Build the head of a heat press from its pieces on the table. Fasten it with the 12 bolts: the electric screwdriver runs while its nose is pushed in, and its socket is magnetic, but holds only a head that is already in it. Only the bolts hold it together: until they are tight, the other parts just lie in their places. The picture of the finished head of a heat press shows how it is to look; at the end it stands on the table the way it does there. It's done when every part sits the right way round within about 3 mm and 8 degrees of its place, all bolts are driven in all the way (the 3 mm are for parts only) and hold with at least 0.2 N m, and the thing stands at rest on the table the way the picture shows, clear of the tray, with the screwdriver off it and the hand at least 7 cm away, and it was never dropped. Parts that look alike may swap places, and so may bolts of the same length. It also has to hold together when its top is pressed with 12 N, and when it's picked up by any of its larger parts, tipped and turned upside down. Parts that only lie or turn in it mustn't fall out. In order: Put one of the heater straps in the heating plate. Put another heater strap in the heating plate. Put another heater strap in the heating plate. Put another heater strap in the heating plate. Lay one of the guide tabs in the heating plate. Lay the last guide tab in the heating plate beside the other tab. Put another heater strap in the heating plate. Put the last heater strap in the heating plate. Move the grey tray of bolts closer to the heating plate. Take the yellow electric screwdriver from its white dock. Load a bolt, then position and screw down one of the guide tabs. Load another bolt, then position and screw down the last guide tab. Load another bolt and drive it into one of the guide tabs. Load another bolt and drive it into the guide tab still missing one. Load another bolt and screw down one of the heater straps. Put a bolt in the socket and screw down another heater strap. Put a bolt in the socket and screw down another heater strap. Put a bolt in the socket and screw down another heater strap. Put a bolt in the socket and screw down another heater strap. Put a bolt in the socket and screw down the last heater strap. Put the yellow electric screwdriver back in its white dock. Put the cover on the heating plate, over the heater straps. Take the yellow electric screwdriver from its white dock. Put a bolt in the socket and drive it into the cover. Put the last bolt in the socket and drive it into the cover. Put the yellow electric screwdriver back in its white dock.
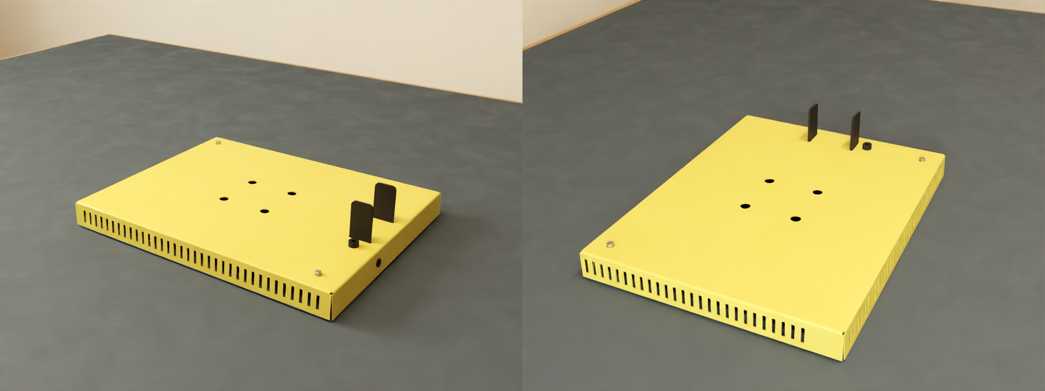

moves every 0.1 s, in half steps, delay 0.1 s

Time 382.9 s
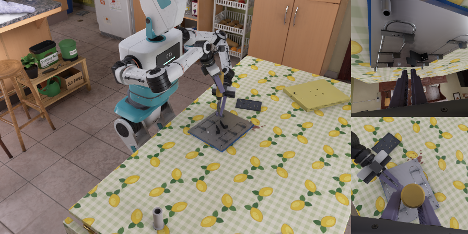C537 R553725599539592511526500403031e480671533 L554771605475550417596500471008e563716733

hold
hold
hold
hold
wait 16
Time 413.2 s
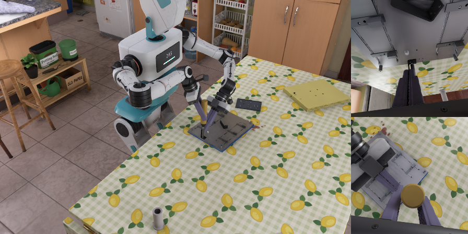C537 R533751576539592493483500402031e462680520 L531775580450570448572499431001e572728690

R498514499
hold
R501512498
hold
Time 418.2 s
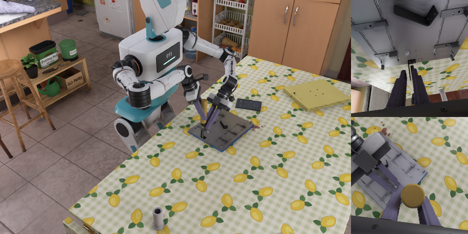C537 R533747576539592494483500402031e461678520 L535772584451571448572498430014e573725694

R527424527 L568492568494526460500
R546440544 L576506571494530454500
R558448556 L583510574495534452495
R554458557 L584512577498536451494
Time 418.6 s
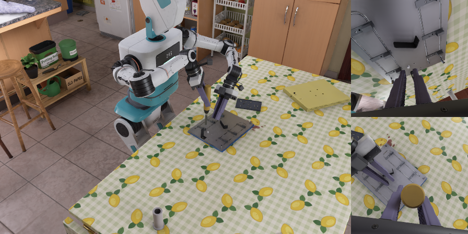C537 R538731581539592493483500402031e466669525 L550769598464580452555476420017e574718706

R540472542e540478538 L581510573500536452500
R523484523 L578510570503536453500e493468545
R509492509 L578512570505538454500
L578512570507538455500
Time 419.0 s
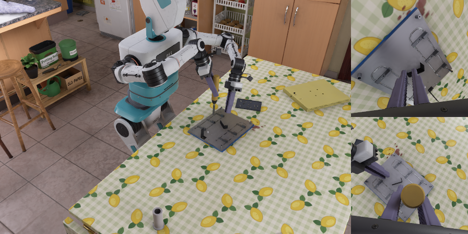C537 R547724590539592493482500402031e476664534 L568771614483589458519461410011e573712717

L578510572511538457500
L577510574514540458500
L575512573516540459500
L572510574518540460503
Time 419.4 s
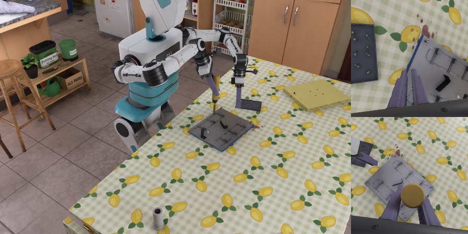C537 R547724590539592493483500402031e476664534 L586774630502594466479468408011e570707726

L573508576520542461500
L569514570520538465500
L558528556517530472500
L541538536513520482495
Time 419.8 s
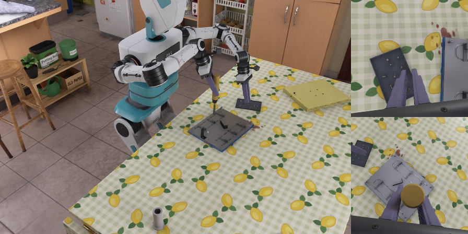C537 R547724590539592493483500402031e476664534 L602776646520595476445490417014e566705733

L521538516507508490500
L507528503
L502512501501500498504
hold
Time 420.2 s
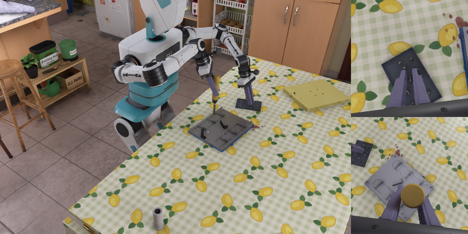C537 R547724590539592493483500402031e476664534 L607783650527594479438500422010e565706734

hold
hold
L500500500
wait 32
L500506500
L499512502
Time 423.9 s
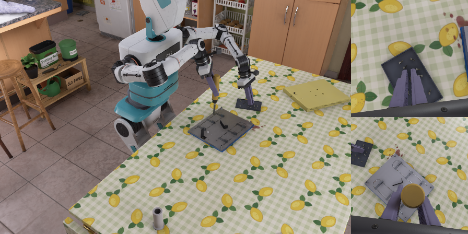C537 R547724590539592493483500402031e476664534 L607784650527594479437501422008e565706734

L497512501
L498510499
hold
hold
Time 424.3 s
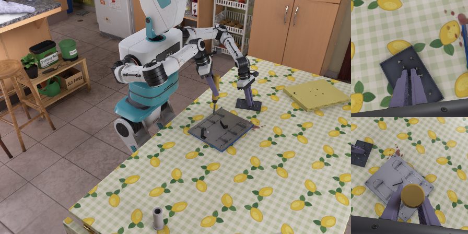C537 R547724590539592493483500402031e476664534 L607786651527594479437501422008e565707734

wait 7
L503504499
L503502499500500500492
Le503494497
hold
L501504498
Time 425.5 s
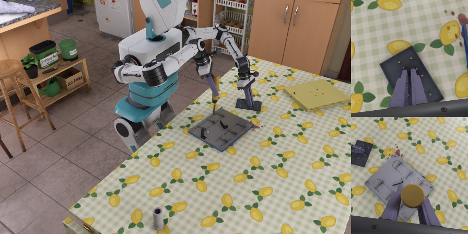C537 R547724590539592493483500402031e476664534 L607786650527594479437501422008e565706734

hold
hold
L501502503
L501496503
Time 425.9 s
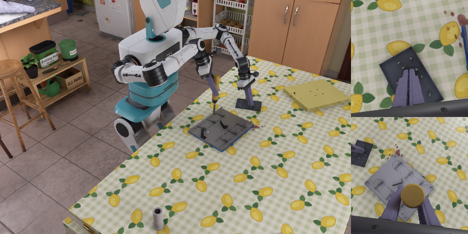C537 R547724590539592493483500402031e476664534 L607786650527594479437501422002e565706734

L501490503
L500484500
L500484500
L500490500
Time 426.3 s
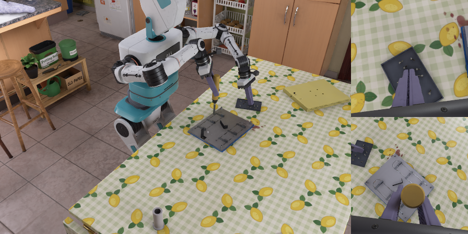C537 R547724590539592493483500402031e476664534 L607784650527594479437501422002e565705734

hold
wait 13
L500498500
R505498509 L497484497499498502500
R513500521 L492468492496494505500
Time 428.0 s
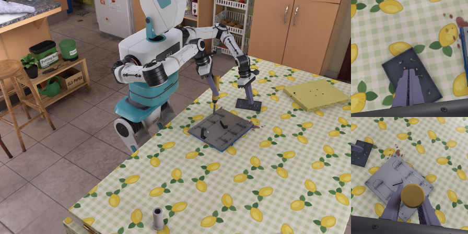C537 R548724590539592493483500402031e476664534 L607783650527594479438501422002e565705734

R523502532 L479468482488486512500
R528504536 L466476468479474522500
R520512529 L454484456473464532500
R509520515 L446490445470456539500
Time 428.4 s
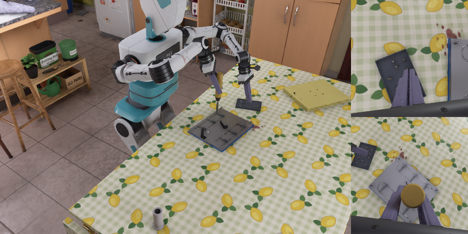C537 R553725597539592493483500402031e482664539 L602776645519594472451485414002e565704735

R500514504 L441494441471454546500
R499504502 L436494441472454549500
L434494442475454550500
L432494441479456552500e504508491
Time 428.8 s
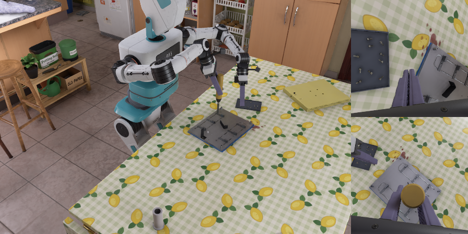C537 R553728598539592493483500402031e484665540 L589775633499590456494456410002e565706734

L430494441482458555500
L433490444485460559500
L437492446488462561500
L439492445490462561500
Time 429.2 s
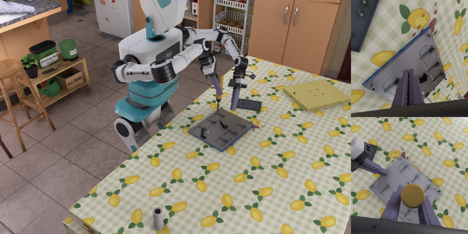C537 R553728598539592493483500402031e484665540 L574773620479579442542454422002e566709731

L437492444494466563500
L437488444498468563500
L441484445501474557500
L448480450500480548500e510518474
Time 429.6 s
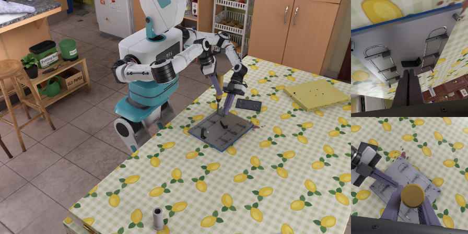C537 R553728598539592493483500402031e484665540 L560771608461563433576482438002e568715726

L462478457499488532500
L473480466501494513500
L485488480500498504500
hold
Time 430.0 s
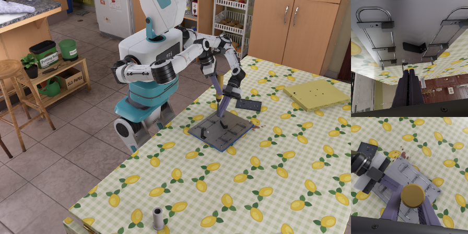C537 R553728598539592493483500402031e484665540 L552767599455555430583498445002e570718720

L500498500
hold
hold
hold
hold
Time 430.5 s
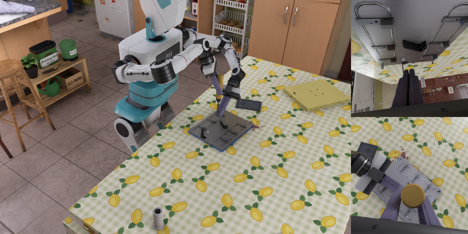C537 R553728598539592493483500402031e484665540 L552767599455555430583498445002e570718720

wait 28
L497498501
L496498500
L497498501
R498498499500506500500 L500496500
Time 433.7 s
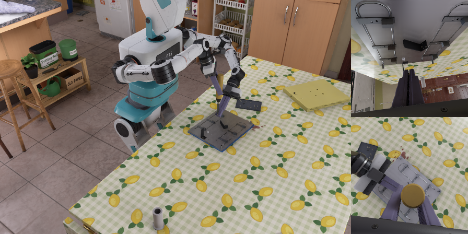C537 R553728598539592493483500402031e484665540 L552767599455555430583498445002e570718720

R499498497500528500500 L500492500
R500498496500548500500 L500492500
R499498497498558499500 L500494500
R500500496499560497500
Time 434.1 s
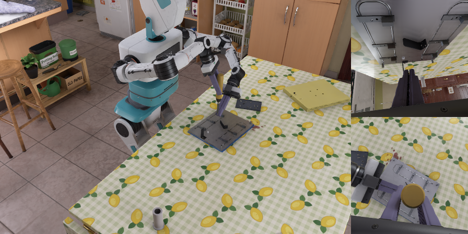C537 R553728598537592486464500407031e487663544 L552766599455555430583498445002e570718720

R498502495501558498500
R495502496500558500500e522486545
R495502498500558500500
R496502498501558498500
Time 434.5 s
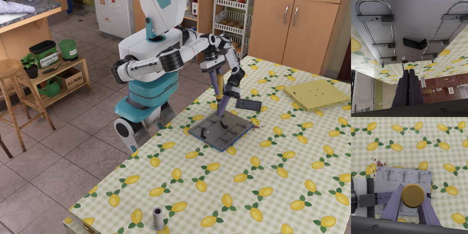C537 R553728596525592469423500437031e493660554 L552765599455555430583498445002e570718720

R495500496501558498500
R495498498500560500500
R494500499500560500500
R496500500498552499500
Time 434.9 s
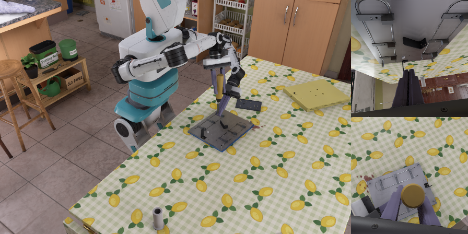C537 R552728596509592462403500478031e497659563 L552765599455555430583498445001e570718720

R497500501498530499500
R498500499
hold
hold
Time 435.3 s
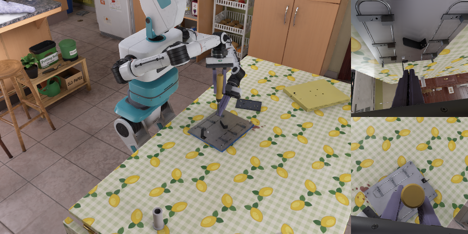C537 R551728596502592460400501497031e499660568 L552765599455555430583498445002e570718720

hold
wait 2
R500498500500496500500
R502500501500480500500
R504500502499462502500
